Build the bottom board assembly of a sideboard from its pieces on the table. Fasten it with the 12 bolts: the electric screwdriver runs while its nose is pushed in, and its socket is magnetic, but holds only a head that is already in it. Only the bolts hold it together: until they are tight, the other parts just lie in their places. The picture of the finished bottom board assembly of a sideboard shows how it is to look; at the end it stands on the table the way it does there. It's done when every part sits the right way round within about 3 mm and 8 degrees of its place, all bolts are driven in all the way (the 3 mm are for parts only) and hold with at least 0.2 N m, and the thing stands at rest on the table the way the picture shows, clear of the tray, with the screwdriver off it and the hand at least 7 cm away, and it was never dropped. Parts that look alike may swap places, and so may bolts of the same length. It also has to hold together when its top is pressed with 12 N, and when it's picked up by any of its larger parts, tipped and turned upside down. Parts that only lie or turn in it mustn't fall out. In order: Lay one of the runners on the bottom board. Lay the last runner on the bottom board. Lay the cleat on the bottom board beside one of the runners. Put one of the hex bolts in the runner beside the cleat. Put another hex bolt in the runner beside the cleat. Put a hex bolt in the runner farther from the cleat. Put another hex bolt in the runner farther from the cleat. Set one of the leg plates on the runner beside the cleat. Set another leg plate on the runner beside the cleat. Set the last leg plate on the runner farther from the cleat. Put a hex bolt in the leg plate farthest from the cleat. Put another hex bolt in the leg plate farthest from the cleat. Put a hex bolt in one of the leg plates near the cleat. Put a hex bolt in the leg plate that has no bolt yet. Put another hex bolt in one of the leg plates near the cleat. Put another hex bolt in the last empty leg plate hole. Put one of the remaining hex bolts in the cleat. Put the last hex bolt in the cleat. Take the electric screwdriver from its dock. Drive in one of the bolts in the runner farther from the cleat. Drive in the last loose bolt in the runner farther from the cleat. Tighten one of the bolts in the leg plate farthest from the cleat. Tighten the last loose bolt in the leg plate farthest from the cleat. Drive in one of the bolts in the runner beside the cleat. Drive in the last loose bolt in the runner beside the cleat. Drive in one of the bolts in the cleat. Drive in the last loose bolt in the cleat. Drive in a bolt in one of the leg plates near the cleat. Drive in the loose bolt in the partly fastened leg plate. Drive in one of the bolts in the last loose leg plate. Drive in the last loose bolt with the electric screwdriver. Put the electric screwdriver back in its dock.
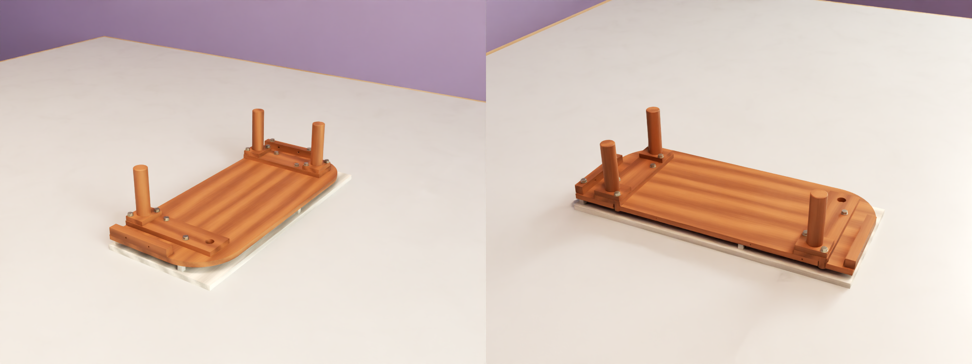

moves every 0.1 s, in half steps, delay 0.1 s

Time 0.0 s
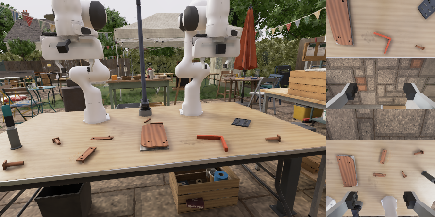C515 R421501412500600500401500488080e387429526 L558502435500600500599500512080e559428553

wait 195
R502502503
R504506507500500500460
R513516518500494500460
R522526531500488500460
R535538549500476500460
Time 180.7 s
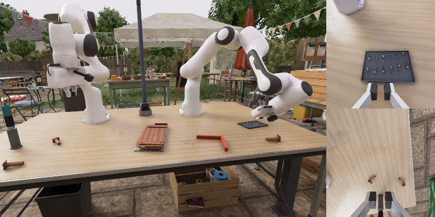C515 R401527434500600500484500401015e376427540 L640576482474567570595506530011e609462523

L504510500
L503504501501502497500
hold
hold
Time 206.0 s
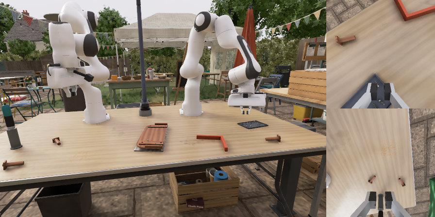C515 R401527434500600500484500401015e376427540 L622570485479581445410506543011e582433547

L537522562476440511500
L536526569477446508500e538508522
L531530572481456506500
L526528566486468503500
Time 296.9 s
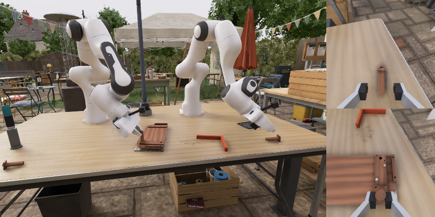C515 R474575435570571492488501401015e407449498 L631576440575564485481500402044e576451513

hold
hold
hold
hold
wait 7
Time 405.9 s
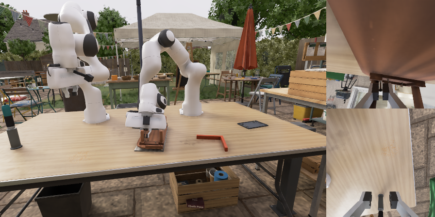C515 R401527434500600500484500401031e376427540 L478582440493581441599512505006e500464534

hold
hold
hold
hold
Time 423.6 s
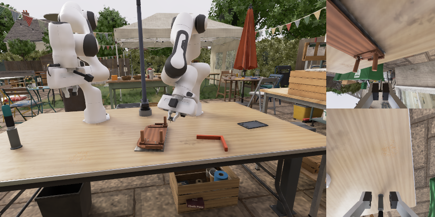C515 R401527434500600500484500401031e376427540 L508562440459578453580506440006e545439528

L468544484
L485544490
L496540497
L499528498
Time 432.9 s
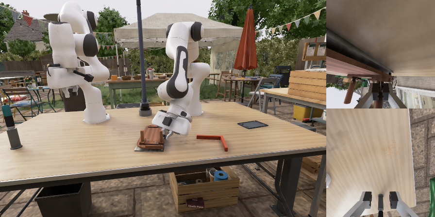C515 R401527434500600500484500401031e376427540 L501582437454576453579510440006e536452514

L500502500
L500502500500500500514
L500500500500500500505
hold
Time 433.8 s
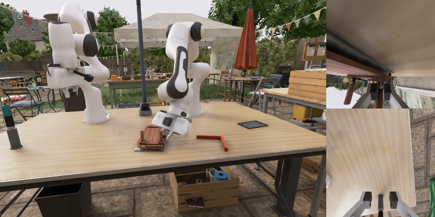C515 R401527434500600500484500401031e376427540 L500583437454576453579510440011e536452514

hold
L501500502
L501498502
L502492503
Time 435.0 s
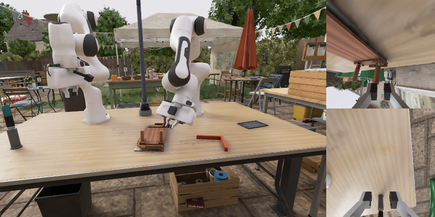C515 R401527434500600500484500401031e376427540 L509569441454577455580513441011e542443522

L592472529531494501500
L596482531535492501500
L597486535539490501500
L598490539541488500500
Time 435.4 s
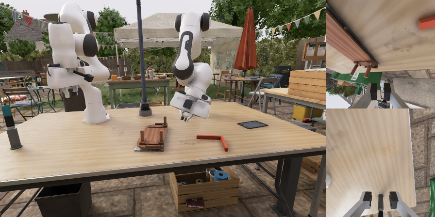C515 R401527434500600500484500401031e376427540 L528563448455584471582527449011e551435532

L599492541540488498500
L598494539541490495500
L601496537541490495500
L599498538541490495500
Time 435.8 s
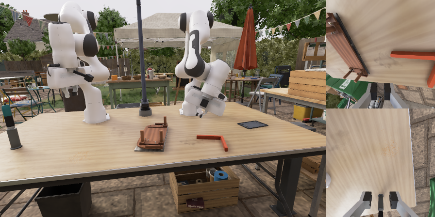C515 R401527434500600500484500401031e376427540 L548562456457590493586538466011e558432539

L599500538543488494500
L600500535542488493500
L604500534541490491500
L602504534541490491500
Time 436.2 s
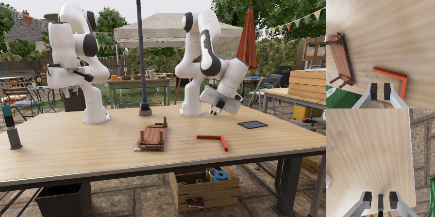C515 R401527434500600500484500401031e376427540 L569562464460590516590542486011e563432538

L600510535541490491500
L597516537541490491500
L597520537542490488500
L598522536541490486500
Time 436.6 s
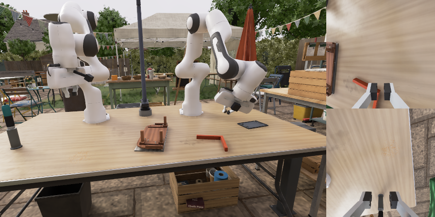C515 R401527434500600500484500401031e376427540 L589564472464585539593537505011e568436531

L599526534541492486500
L596530531541494486500
L591536531538494486500
L586540530532494487500e522562437
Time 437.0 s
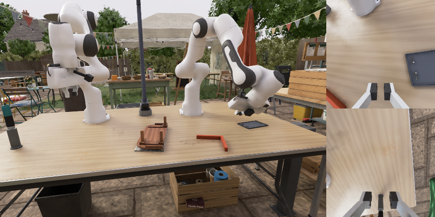C515 R401527434500600500484500401031e376427540 L610569480468574560595524520011e574445519

L580542528526496490500
L566538523518498492500
L551534517511500496500
L531524510505500497500
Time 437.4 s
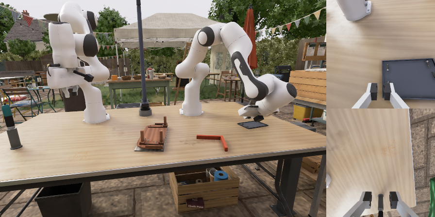C515 R401527434500600500484500401031e376427540 L625577486471565570595514527011e579456509

L515516506
L504506500
hold
hold
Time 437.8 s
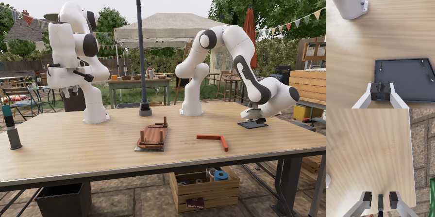C515 R401527434500600500484500401031e376427540 L628579487471564571595512527011e581460506

hold
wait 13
L499502503
L497506506
L493514516
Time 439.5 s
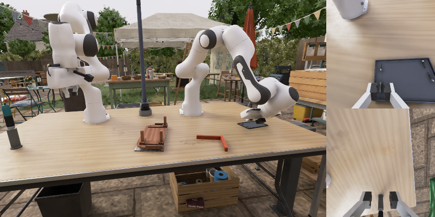C515 R401527434500600500484500401031e376427540 L628580487471564571595512527011e581460506

L490522526500502500500
L488528532
L488528532
L490524526499500498500
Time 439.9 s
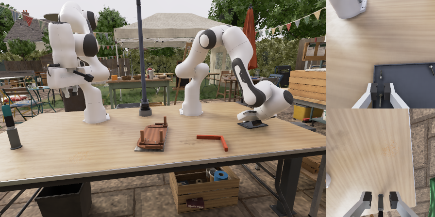C515 R401527434500600500484500401031e376427540 L626585493472564572596512526011e581460506

L493518520
L496510514499498498500
L499506510500496500500
L500502504500490500500
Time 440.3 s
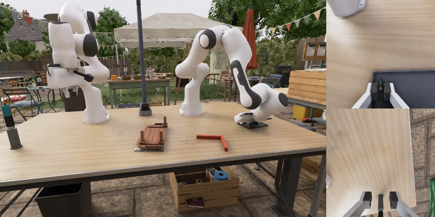C515 R401527434500600500484500401031e376427540 L625588497472564571596512527011e581460506

L501502502500484500500
L503500501501480497500
L504502503502482495500
L503502501504488491500
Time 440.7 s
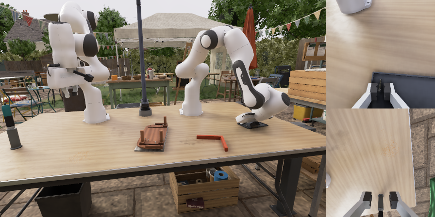C515 R401527434500600500484500401031e376427540 L625588497465564568592510538011e583460506

L500502500507494487500
L497500499507498487500
L500500500504498491500
L500500500502500495500
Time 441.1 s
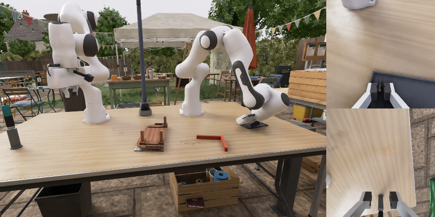C515 R401527434500600500484500401031e376427540 L625588497467565569591501542011e582461506

hold
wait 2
L500500500500500500489
hold
hold
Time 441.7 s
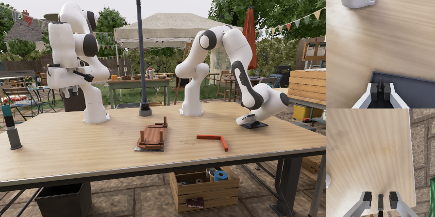C515 R401527434500600500484500401031e376427540 L625588497468565569591500542011e581460506

hold
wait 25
L500498500
L499490498
L497478499
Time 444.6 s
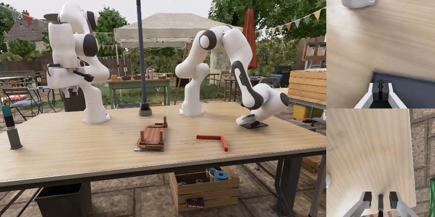C515 R401527434500600500484500401031e376427540 L625588497468565569591500542006e581460506

L494466497
L483458491499502503500
L470452483499510507500
L454450475500518512500
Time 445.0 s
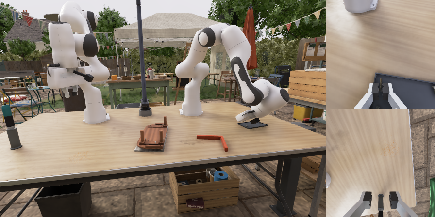C515 R401527434500600500484500401031e376427540 L623582496468565569591500542006e579456509

L441456469496528518500
L435462466497540527500
L432468465495548532500
L431472463496552537500
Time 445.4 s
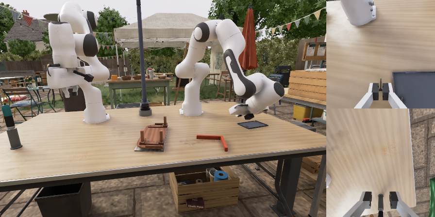C515 R401527434500600500484500401031e376427540 L612573490474563573596513523006e574450513

L429474464495554540500
L428478465496554541500
L427478463496554541500
L427480463497552540500
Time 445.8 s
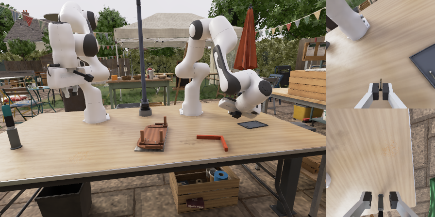C515 R401527434500600500484500401031e376427540 L597567483487561578590540484006e569447515

L427482461497552540500
L426486459497552540500
L425488460498552542500
L425490460500550541500
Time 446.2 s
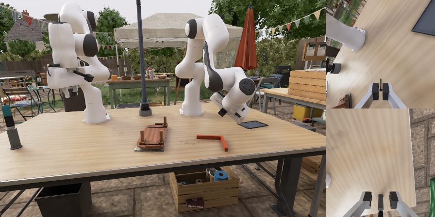C515 R401527434500600500484500401031e376427540 L582564475500560580561563452006e564447515

L425492460500550541500
L424492458501550543500e474508490
L424492458501550543500
L422492459501550543500
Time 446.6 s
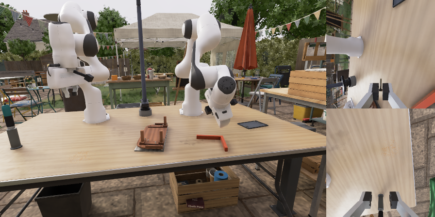C515 R401527434500600500484500401031e376427540 L566562466511562577518575437006e559448513

L419492458501550543500
L416492457501550543500
L417496459502550545500
L416498457502550545500
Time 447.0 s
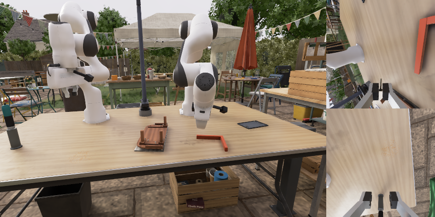C515 R401527434500600500484500401031e376427540 L550560457519566573470574440006e555451510

L415498456502550545500
L411498456502550545500
L410500454502548545500
L410502454502548545500
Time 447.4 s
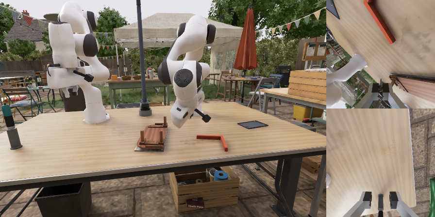C515 R401527434500600500484500401031e376427540 L532559448522572566429558461006e552455506

L412504453502548545500
L415504454501546543500
L415506456501540538500
L416510457502534533500
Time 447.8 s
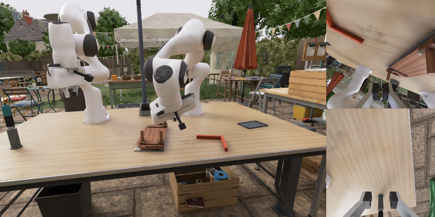C515 R401527434500600500484500401031e376427540 L513560438521578560405531492006e548463501

L423518461502526524500
L437528469501516513500
L456538479499506507500
L474548490
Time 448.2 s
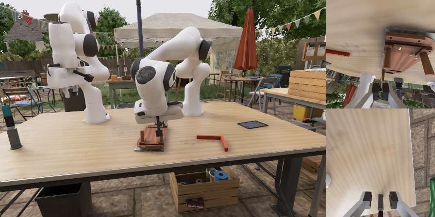C515 R401527434500600500484500401031e376427540 L498563430518580557402513511006e542476495

L488546495
L497538499
L500524500
L500514500
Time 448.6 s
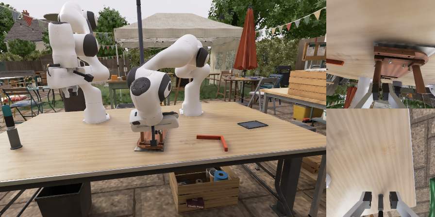C515 R401527434500600500484500401031e376427540 L494572428517581557401512512006e539483493

L500508500
hold
hold
hold
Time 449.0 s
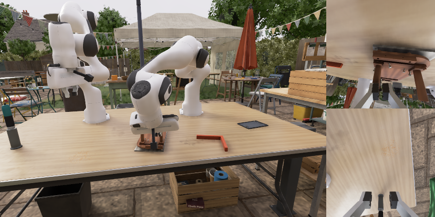C515 R401527434500600500484500401031e376427540 L494574428517581557401512512006e539484493

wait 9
L500506500
L500512500501502497500
L501522502
L498526501500502496500
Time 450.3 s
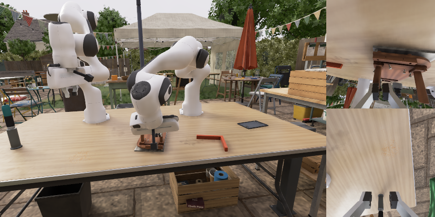C515 R401527434500600500484500401031e376427540 L494575428517581557402513512006e539485493

L500526500
L498522501501500497500
L499514498
L498512501
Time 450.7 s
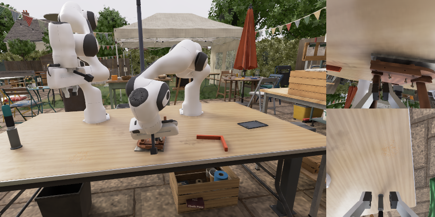C515 R401527434500600500484500401031e376427540 L494580428520580557402515513006e537488492

L500508500
L502504499
hold
L500500500
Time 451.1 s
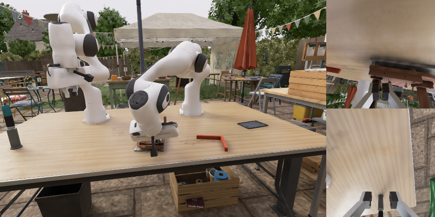C515 R401527434500600500484500401031e376427540 L494582428520580557402515513006e537490492

hold
hold
hold
hold
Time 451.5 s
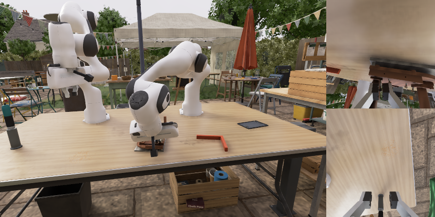C515 R401527434500600500484500401031e376427540 L494582428520580557402515513006e537490492

hold
hold
hold
hold
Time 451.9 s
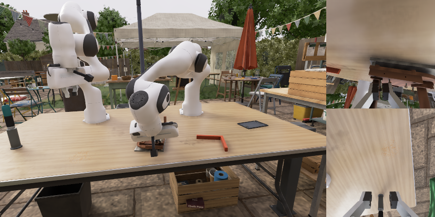C515 R401527434500600500484500401031e376427540 L494582428520580557402515513006e537490492

hold
hold
hold
hold
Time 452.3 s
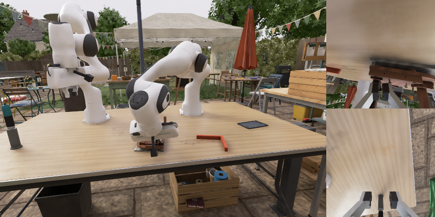C515 R401527434500600500484500401031e376427540 L494582428520580557402515513006e537490492

hold
hold
hold
hold
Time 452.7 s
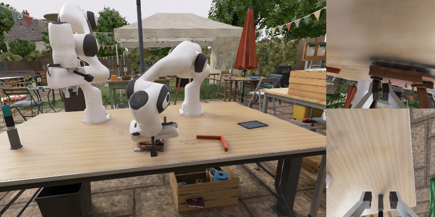C515 R401527434500600500484500401031e376427540 L494582428520580557402515513006e537490492

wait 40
L500502500
hold
L500504500
hold
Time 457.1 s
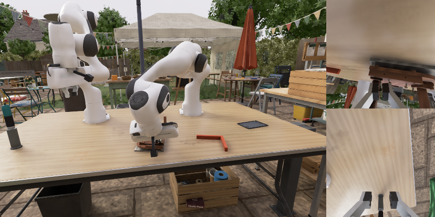C515 R401527434500600500484500401031e376427540 L494582428520580557402515513006e537490492

hold
hold
L500500500500500500515
L500500500500500500505
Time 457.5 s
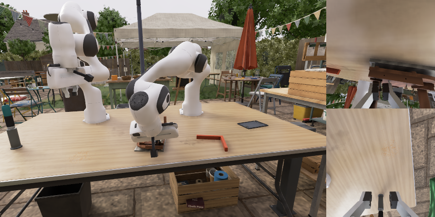C515 R401527434500600500484500401031e376427540 L494582428520580557402515513006e537490492

hold
hold
hold
hold
